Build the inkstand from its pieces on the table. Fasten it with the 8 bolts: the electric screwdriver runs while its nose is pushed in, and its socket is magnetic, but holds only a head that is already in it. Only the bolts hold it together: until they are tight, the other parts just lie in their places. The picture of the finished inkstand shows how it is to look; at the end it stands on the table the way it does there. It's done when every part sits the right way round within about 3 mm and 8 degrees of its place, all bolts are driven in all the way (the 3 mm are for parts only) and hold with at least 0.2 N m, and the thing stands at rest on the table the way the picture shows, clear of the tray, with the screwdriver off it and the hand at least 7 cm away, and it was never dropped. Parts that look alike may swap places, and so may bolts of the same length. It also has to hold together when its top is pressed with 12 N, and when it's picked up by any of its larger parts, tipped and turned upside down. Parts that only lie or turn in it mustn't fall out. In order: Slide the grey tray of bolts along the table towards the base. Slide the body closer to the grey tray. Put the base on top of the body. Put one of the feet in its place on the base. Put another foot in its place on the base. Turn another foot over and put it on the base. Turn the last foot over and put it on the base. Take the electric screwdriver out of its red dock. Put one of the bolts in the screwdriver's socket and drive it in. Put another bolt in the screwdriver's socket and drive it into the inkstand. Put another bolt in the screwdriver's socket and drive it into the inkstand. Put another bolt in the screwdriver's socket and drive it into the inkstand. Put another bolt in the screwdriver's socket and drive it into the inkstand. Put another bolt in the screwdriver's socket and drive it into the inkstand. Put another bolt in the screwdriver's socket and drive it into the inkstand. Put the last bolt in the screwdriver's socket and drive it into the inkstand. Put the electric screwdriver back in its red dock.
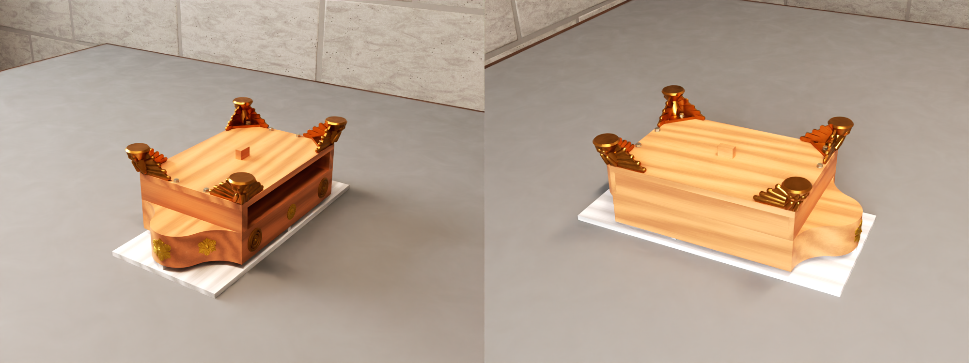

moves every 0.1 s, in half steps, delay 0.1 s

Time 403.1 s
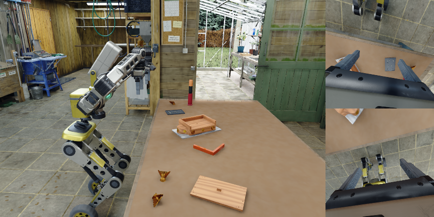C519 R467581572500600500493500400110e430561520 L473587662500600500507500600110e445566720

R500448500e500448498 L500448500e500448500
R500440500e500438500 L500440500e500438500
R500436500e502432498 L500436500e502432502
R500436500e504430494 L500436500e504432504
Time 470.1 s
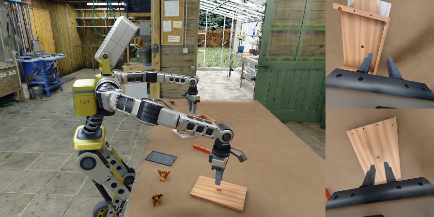C519 R558645447500600500457500410025e489568443 L552631620500600500457500590042e481572635

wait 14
L502508500
L502524500500498500500
L500542500
L500552502
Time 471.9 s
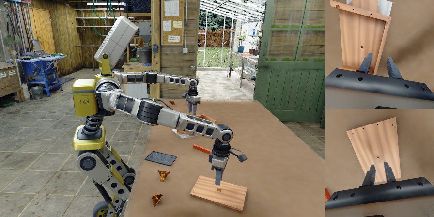C519 R558645447500600500457500410025e489568443 L552635620500600500456500590042e481573635

L500550502
L500538500
L502522500500498500500
L500510500
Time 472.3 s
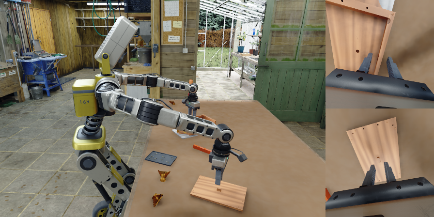C519 R558645447500600500457500410025e489568443 L552644620500600500456500590042e481579633

hold
hold
hold
L502500500500500500460
L502500500500500500460
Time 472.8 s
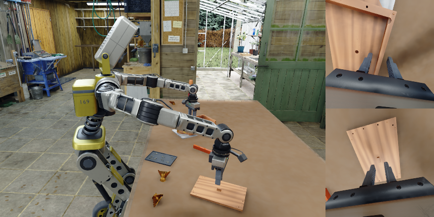C519 R558645447500600500457500410025e489568443 L552645620500600500456500590042e482579632

L500500500500500500460
hold
hold
hold
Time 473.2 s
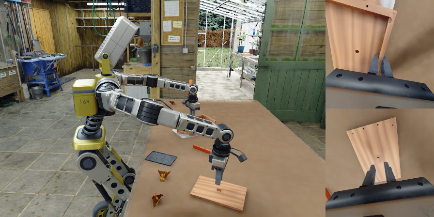C519 R558645447500600500457500410025e489568443 L552645620500600500456500590010e482579632

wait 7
L490498497502494500500
L473496490502486500500
R500500500 L457496483502478502500
R500500500 L448496480500474502500e476490548
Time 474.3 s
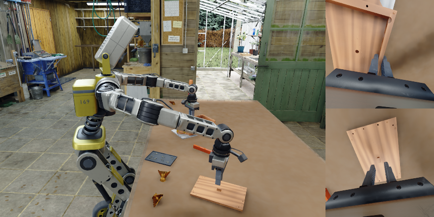C519 R558645447500600500457500410025e489568443 L550645620501600500452500588010e480579637

L446496478500474502500
L444496476500472502500
L442496474498472502500
L442496476498472502500
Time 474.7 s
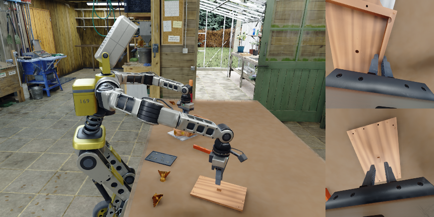C519 R558645447500600500457500410025e490567443 L538645615501600501435500576010e474578647

L444496476498472502500e482492525
L444496474498472502500
L446496472498472502500
L446498472498472502500
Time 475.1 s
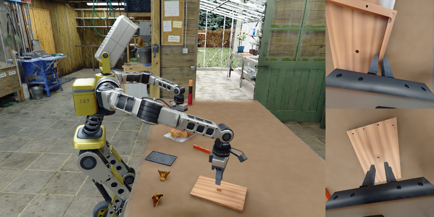C519 R558645447500600500457500410025e490567443 L527645610501600501421500561010e470577653

L446498472498472502500
L446498472500470502500
L446498470500470502500
L445498468498470502500e493498509
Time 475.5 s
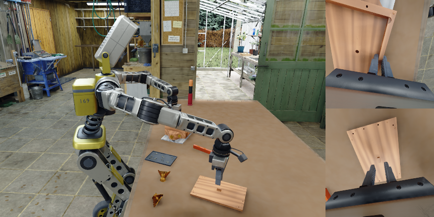C519 R558645447500600500457500410025e490567443 L515645605501600501409500542010e466578656

L445498468498470502500
L445500468498470502500
L454500471498474502500
L462500477498480502500
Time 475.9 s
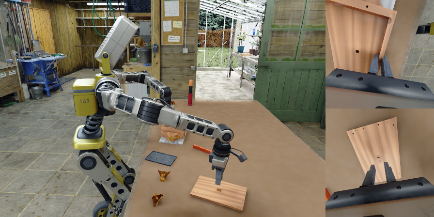C519 R558645447500600500457500410025e490567443 L503645598501600501402501518010e465578658

L475500484498488502500
hold
hold
hold
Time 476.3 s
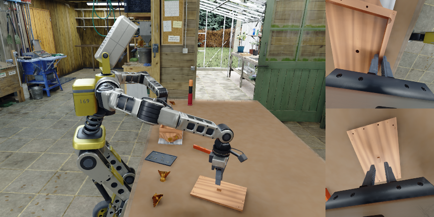C519 R558645447500600500457500410025e490567443 L499645596501600501401501511010e465579658

hold
hold
L496502498498498504526
hold
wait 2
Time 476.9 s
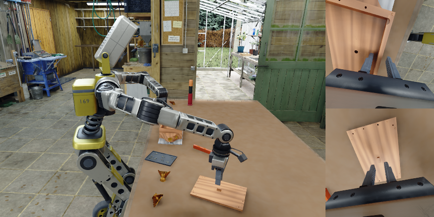C519 R558645447500600500457500410025e490567443 L498645595500600501401500510036e465579658

hold
hold
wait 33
L500498500
L500484500
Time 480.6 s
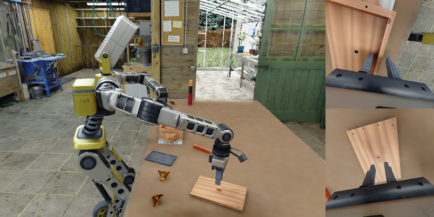C519 R558645447500600500457500410025e490567443 L499645595500600500401500510036e465579658

L500468500
L500452502
L499442508e495466510
L492446531
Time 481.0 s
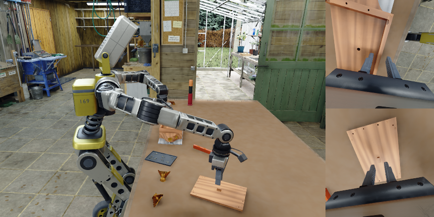C519 R558645447500600500457500410025e489568443 L499637596500600500401500510036e464574659

L484460557
L480472578
L479480590
L477482596500502500500
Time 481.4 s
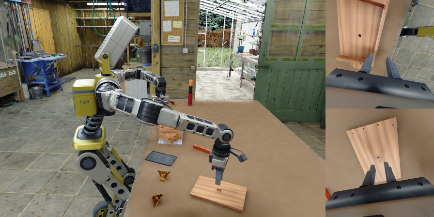C519 R558645447500600500457500410025e489568443 L496629606500600500401500510036e456571666

L473484596
L473484596
L475484596
L475484596
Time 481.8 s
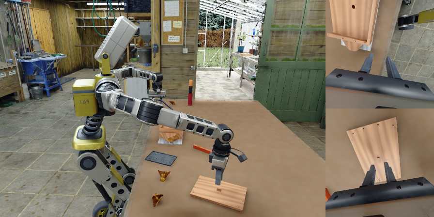C519 R558645447500600500457500410025e489568443 L490626627500600500401500511036e437570676

L475484598
L477484598
L477484594
L480486582
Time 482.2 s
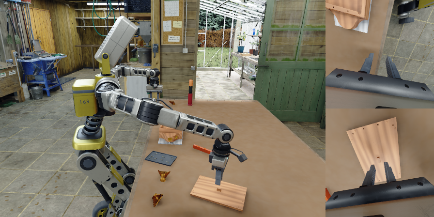C519 R558645447500600500457500410025e489568443 L485622648500600500401500511036e420569679

L485488567
L490492549
L492496531
L495498514
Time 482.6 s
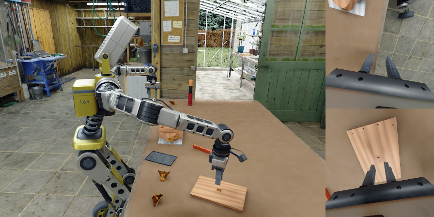C519 R558645447500600500457500410025e489568443 L481619663500600500401500511036e411569680

L498500506
hold
hold
hold
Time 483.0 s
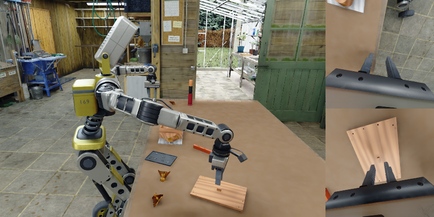C519 R558645447500600500457500410025e489568443 L481619665500600500401500511036e410569680

hold
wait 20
R502510500
R502522500
R504534500500500502500
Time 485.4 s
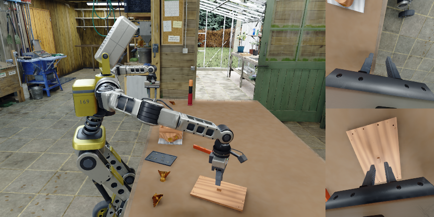C519 R558647447500600500457500410025e490568443 L481619665500600500401500511036e411569680

R504540500
R504538500
R504528500
R504516500
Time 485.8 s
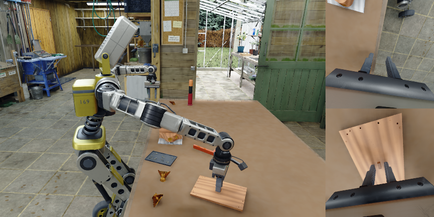C519 R559655446499600500457500410025e493573446 L481619665500600500401500511036e411569680

hold
hold
R498500500500500500474
hold
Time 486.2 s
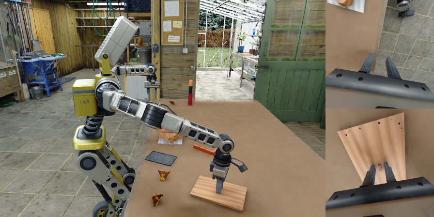C519 R559656447499600500457500410025e493573447 L481619665500600500401500511036e411569680

hold
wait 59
R502496500
R502480500
R500462504
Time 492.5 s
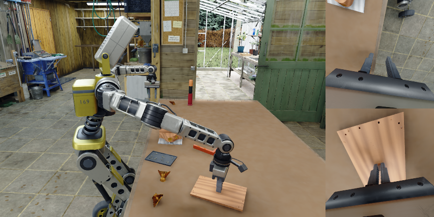C519 R559656447499600500457500410007e493573447 L481619665500600500401500511036e411569680

R495448514500504500500
R490448533500508500500
R481460564500516500500
R473474588500522500500
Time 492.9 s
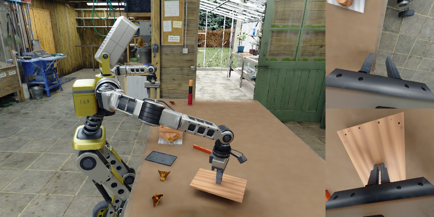C519 R558646450500600500454500411007e490568444 L481619665500600500401500511036e411569680

R471478600500524500500e498478500
R472480602502524502500 Le500494500
R470478603502524502500
R470478605500526500500
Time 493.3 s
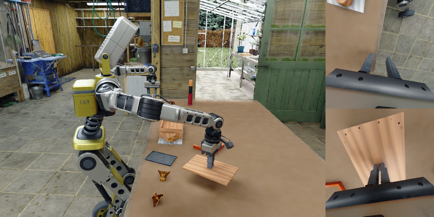C519 R552641471499600500439500420007e490563444 L481619665500600500401500511036e411569680

R470478603500526500500
R470476603500524500500 L500500500
R469480601502524502500
R470482603502526502500
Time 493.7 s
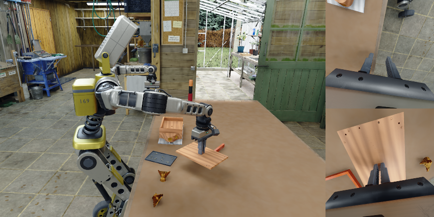C519 R546636493500600500426500433007e494560448 L481619665500600500401500511036e411568680

R470480603500526500500
R471478600500524500500
R471480600502524500500e530480558
R470484603500526500500
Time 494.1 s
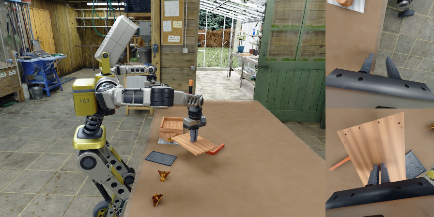C519 R538632518499600500413499450007e502556461 L481619665500600500401500511036e411569680

R468484603500526500500
R468486605502524500500
R470492605502524500500
R470496605500526500500e521490589
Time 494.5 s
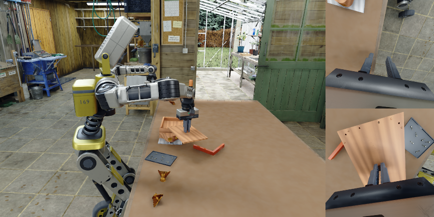C519 R532629537499600500406500465007e507554473 L481619665500600500401500511036e411569680

R470498605500526500500 Le500494500
R468498605502524500500
R468502603502524500500
R469504601500526500500
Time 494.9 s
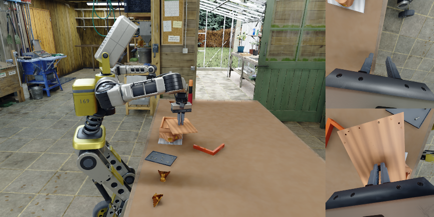C519 R526628560499600501401499483007e511552493 L481619665500600500401500511036e411568680

R470500603500526500500
R471500598502524500500
R473500588502520500500
R477504572500516498500
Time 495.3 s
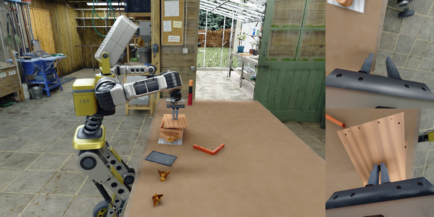C519 R519629582499600500400499503007e509554513 L481619665500600500401500511036e411568680

R485516547500512498500
R494526525
R499530510502502500500
R500526502
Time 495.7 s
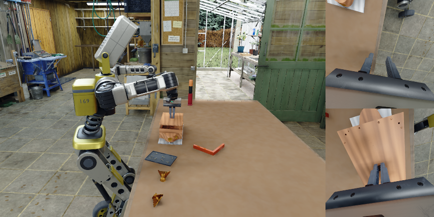C519 R515633593500600501401500512007e507558525 L481619665500600500401500511036e411568680

R500514500
hold
hold
hold
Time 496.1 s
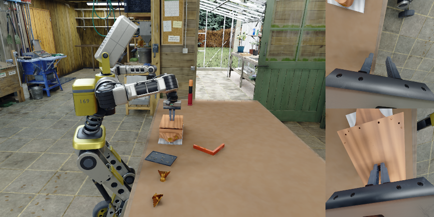C519 R515636594500600501401500512007e507559525 L481619665500600500401500511036e411568680

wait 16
R500502498
R500504498
R500504500
R502502500500498500500
R502502500
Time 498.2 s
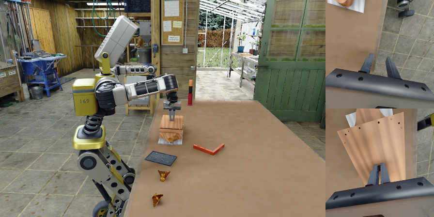C519 R516637593500600501401500512007e507560525 L481619665500600500401500511036e411568680

R500502502
R498500502
R496500500
R498500498500502500500
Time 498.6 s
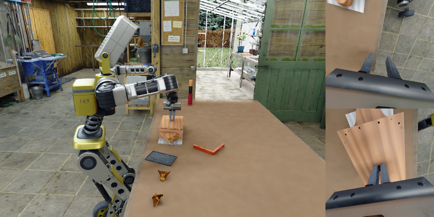C519 R515637594500600501401500511007e507560525 L481619665500600500401500511036e411568680

R500500496
R500500498500502500500
R502502498500502500500
R502502500
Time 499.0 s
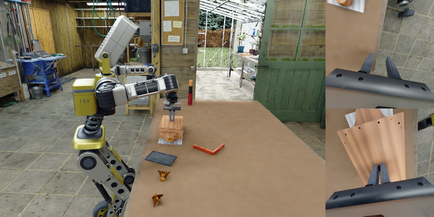C519 R515637593500600501401500512007e507560525 L481619665500600500401500511036e411568680

R502502502
R500500502
R498500502500498500500
hold
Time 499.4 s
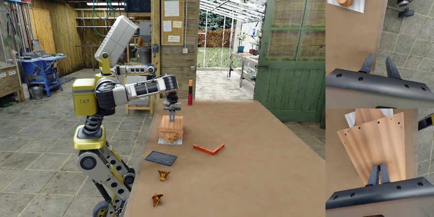C519 R516637593500600501401500512007e507560525 L481619665500600500401500511036e411568680

R498500498
R498502498
R500504500
R500504500
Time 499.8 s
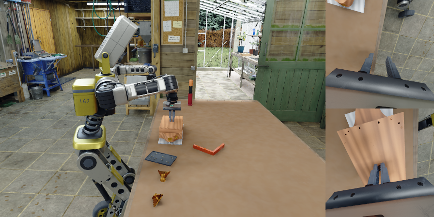C519 R515638593500600501401500511007e507560525 L481619665500600500401500511036e411568680

R500506500
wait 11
R500504500
R500502500
R500500500500502500517
hold
hold
